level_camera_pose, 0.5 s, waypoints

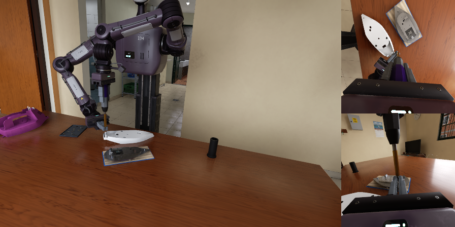R -291 396 861, 63 5 -78, -78 0 -63, 3. L -285 246 854, 0 100 0, -28 0 -96, 29. Base. Camera 493, 3 32 95, 100 -8 0
R427599465563505422422500437003 L429561463500600500472500404029 B500500500

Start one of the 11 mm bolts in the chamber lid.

R427599465563501422422500437005 L429562464500600500472500404000
